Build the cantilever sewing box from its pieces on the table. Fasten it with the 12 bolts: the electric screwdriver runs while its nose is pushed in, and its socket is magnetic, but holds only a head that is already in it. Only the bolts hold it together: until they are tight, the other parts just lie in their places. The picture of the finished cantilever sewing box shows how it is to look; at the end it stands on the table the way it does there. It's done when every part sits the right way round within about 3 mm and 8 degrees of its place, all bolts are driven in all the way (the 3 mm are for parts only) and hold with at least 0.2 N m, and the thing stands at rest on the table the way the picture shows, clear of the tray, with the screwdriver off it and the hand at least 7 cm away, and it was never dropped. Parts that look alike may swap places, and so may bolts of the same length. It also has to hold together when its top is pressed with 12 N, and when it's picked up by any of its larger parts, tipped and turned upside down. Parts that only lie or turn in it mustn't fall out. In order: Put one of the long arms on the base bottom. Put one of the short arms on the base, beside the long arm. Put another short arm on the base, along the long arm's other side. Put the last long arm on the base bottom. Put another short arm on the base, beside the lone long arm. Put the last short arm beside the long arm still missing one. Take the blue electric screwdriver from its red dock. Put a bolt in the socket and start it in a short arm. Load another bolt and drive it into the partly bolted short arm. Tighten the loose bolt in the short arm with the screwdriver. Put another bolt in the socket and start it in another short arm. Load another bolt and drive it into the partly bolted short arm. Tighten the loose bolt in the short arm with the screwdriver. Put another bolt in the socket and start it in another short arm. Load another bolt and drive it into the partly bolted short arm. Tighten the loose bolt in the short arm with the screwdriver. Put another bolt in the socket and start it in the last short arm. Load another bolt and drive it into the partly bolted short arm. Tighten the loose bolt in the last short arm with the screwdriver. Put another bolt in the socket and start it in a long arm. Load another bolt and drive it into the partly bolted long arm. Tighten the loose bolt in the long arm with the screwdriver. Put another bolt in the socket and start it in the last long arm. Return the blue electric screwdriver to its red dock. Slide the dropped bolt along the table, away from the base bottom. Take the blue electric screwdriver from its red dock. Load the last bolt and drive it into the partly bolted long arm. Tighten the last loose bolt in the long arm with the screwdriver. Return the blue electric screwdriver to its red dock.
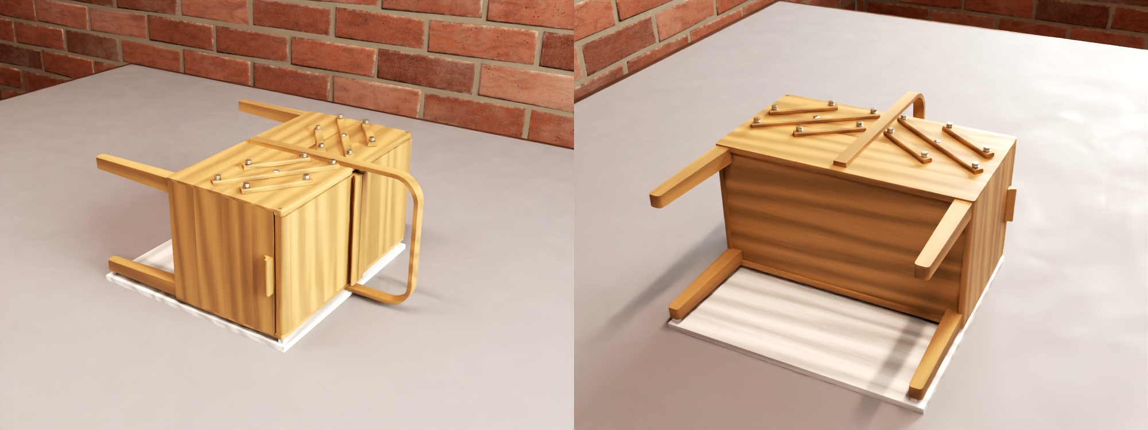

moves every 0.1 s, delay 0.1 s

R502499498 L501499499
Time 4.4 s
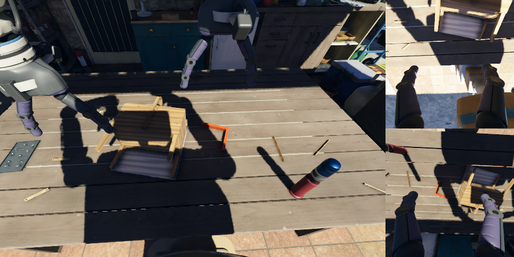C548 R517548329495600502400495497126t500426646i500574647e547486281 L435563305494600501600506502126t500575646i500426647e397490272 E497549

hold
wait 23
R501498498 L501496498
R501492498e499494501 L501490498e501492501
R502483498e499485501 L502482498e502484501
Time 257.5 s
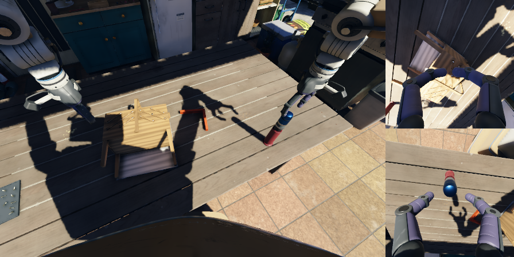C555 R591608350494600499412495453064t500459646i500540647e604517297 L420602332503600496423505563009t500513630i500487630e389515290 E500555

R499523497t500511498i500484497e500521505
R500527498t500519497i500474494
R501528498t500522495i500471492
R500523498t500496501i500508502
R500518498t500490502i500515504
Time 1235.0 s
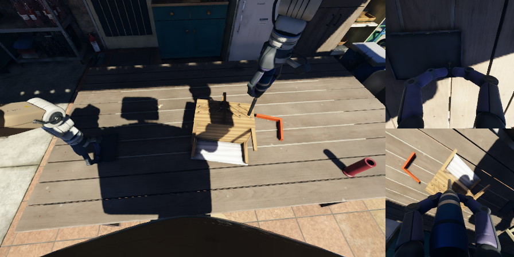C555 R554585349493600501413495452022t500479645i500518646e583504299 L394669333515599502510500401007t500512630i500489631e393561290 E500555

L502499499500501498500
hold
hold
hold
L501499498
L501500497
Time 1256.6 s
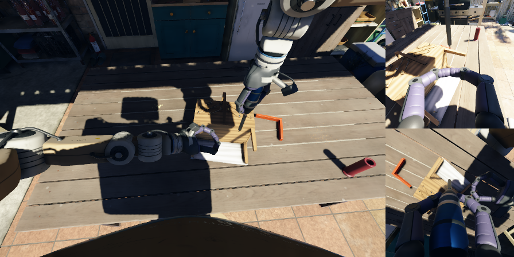C555 R545589334494600500412495452022t500479646i500518646e586502298 L523619327586535538539506408000t500505630i500496630e410578290 E500555

R538503491 L539498490
R537503490 L538498489
R538503490 L537498489e536503502
R537503490e526502487 L535499490
R536503490 L535498491
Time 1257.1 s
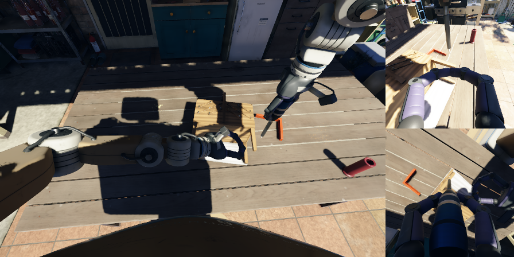C555 R565592330494600500412494452022t500479645i500518646e603504292 L543619322586536537538506408000t500505630i500496630e428580292 E500555

R531503491 L530499492
R523502493500501499500 L522499494
R513500496 L513498496
R504498498 L504498498
hold
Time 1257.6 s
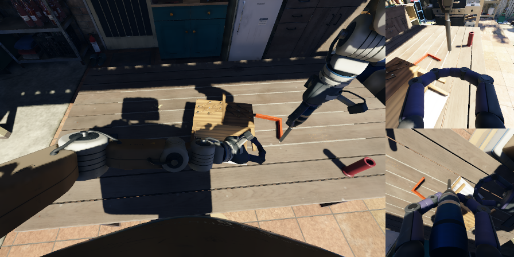C555 R579594327494600500412495453022t500479645i500518646e613506286 L557619320586536537538506408000t500505630i500496630e441581290 E500555

L499498499
hold
B500499502
B501494511
B502487526
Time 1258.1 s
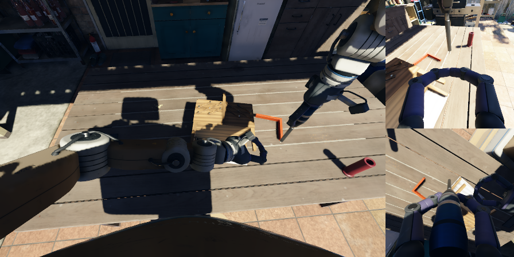C555 R580594326494600500412495453022t500479645i500518646e614506286 L558619319585536537538506408000t500505630i500496630e442582290 E500555

B504479542
B505472555
B506466565
B507464570
B508463574
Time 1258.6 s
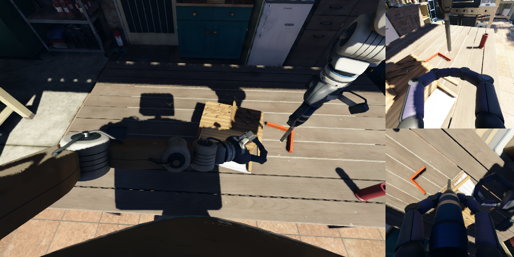C555 R580594327494600500412495453022t500479645i500518646e614506286 L558619320586536537538506408000t500505630i500496630e443581290 E500555

B507464570
B506467563
B505474551
B503481539
B501489522
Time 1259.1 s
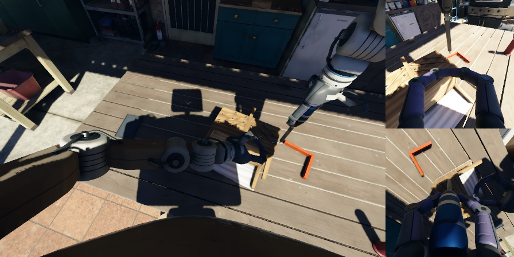C555 R579594326494600500412495453022t500479645i500518646e613506286 L557619319585536537538506408000t500505630i500496630e441582290 E500555

R498497498501500500500
hold
hold
hold
hold
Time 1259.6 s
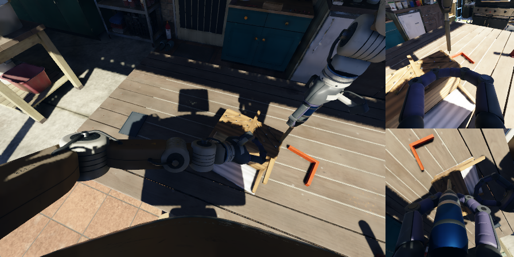C555 R580594327494600501412495453022t500479645i500518646e614506286 L558619319586536537538506408000t500505630i500496630e442582290 E500555

hold
hold
hold
hold
hold
R499498499 L499499499
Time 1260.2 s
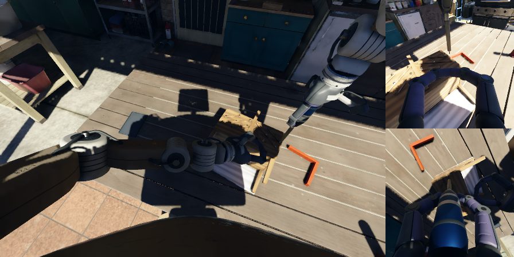C555 R580594327494600501412495453022t500479645i500518646e614506286 L558619319585536537538506408000t500505630i500496630e442582290 E500555

R499503499 L498504498
R499509500 L497510497
R499512500500499500500 L497513497
R498511499 L498511498499500500500
R498506499 L498506499
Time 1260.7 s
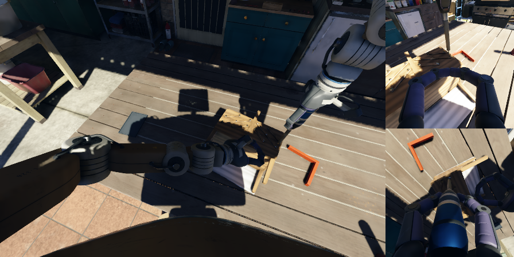C555 R580599327494600500412495452022t500479645i500518646e614508287 L557624319586536537538505408000t500505630i500496630e442583289 E500555

L499501498500500500500
hold
hold
L499499499
hold
hold
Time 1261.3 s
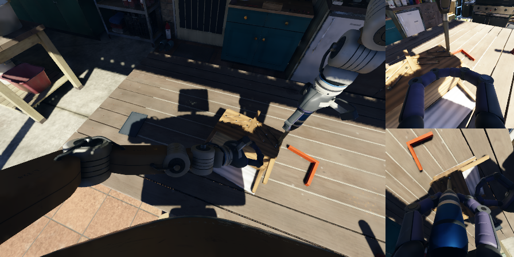C555 R580600327494600501412495452022t500479645i500518646e614509288 L557625319585537537538505408000t500505630i500496630e443584288 E500555

hold
hold
hold
hold
hold
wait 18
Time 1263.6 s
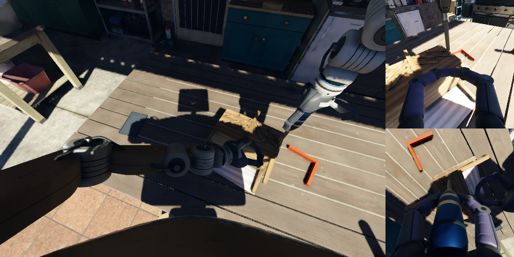C555 R580600327494600501412495452022t500479645i500518646e614509288 L557625319585537537538505408000t500505630i500496630e443584288 E500555

hold
hold
hold
hold
hold
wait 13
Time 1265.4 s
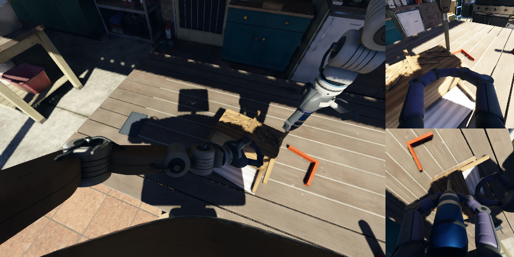C555 R580600327494600501412495452022t500479645i500518646e614509288 L557625319585537537538505408000t500505630i500496630e443584288 E500555

hold
hold
hold
hold
hold
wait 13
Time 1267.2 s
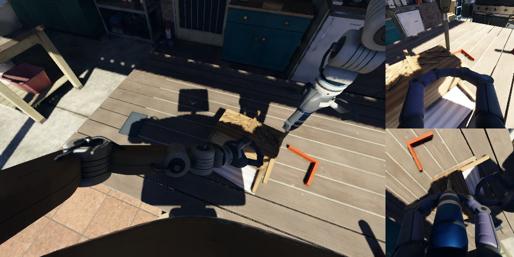C555 R580600327494600501412495452022t500479645i500518646e614509288 L557625319585537537538505408000t500505630i500496630e443584288 E500555

hold
hold
hold
hold
hold
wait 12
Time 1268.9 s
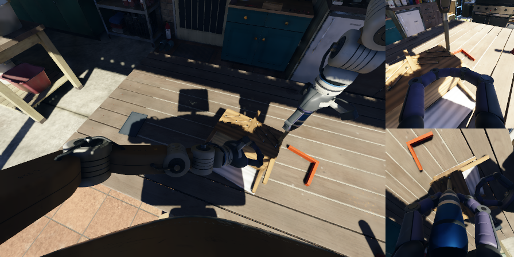C555 R580600327494600501412495452022t500479645i500518646e614509288 L557625319585537537538505408000t500505630i500496630e443584288 E500555

hold
hold
hold
hold
hold
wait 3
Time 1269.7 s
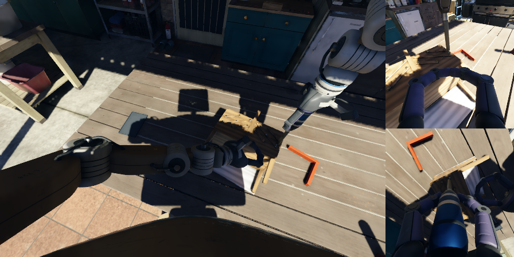C555 R580600327494600501412495452022t500479645i500518646e614509288 L557625319585537537538505408000t500505630i500496630e443584288 E500555

hold
hold
hold
hold
hold
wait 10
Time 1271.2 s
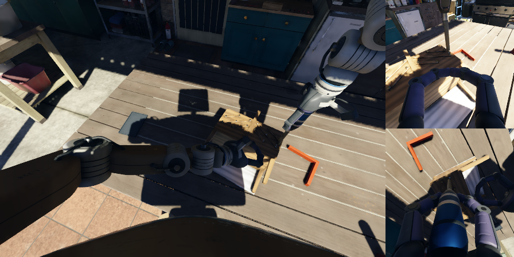C555 R580600327494600501412495452022t500479645i500518646e614509288 L557625319585537537538505408000t500505630i500496630e443584288 E500555

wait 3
R499498498
hold
R499499498
R499499498
R500499498
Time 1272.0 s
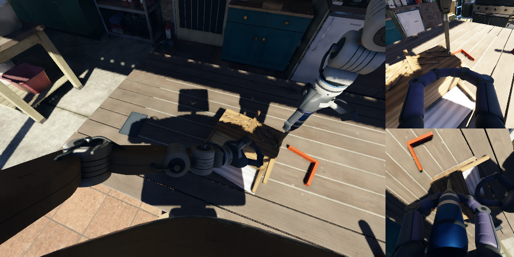C555 R580601327494600501412495452022t500479645i500518646e614510288 L557625319585537537538505408000t500505630i500496630e443584288 E500555

R500498497
hold
R499498498
hold
hold
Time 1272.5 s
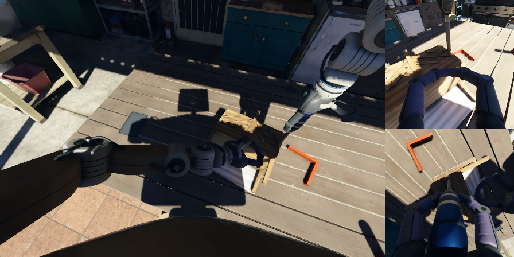C555 R580601326494600501412495452022t500479645i500518646e614510288 L557625319585537537538505408000t500505630i500496630e443584288 E500555

hold
hold
hold
hold
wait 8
R499500498
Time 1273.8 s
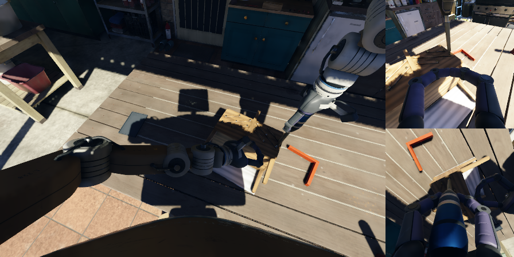C555 R580601326494600501412495452022t500479645i500518646e614510288 L557625319585537537538505408000t500505630i500496630e443584288 E500555

R498502498
hold
hold
hold
hold
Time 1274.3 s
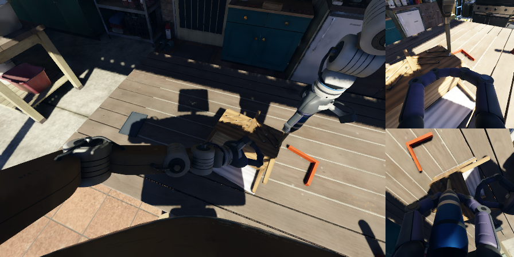C555 R580602326494600501412495452022t500479645i500518646e614510288 L557625319585537537538505408000t500505630i500496630e443584288 E500555

hold
R499497499
R499494499
R499492500
R498492501
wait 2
R498497499
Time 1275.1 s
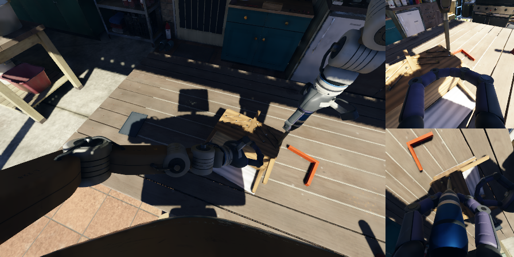C555 R580600327494600501412495452022t500479645i500518646e614510288 L557625319585537537538505408000t500505630i500496630e443584288 E500555

hold
hold
R499497498
hold
hold
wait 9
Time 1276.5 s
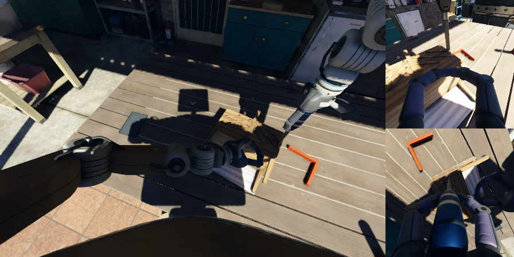C555 R580600327494600501412495452022t500479645i500518646e614509288 L557625319585537537538505408000t500505630i500496630e443584288 E500555

hold
hold
hold
hold
hold
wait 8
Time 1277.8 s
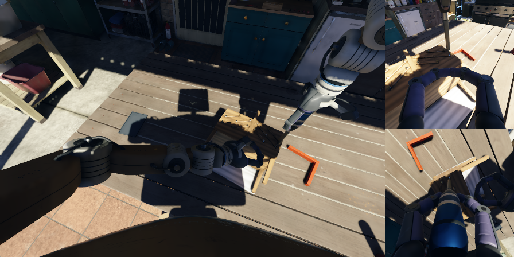C555 R580600327494600501412495452022t500479645i500518646e614509288 L557625319585537537538505408000t500505630i500496630e443584288 E500555

hold
hold
hold
hold
hold
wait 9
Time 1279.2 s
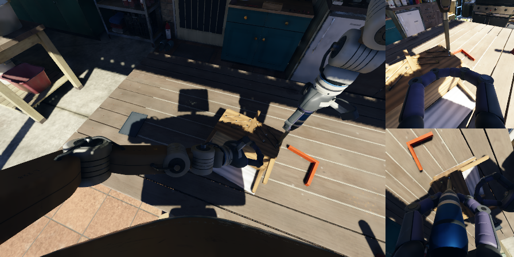C555 R580600327494600501412495452022t500479645i500518646e614509288 L557625319585537537538505408000t500505630i500496630e443584288 E500555

hold
hold
hold
hold
hold
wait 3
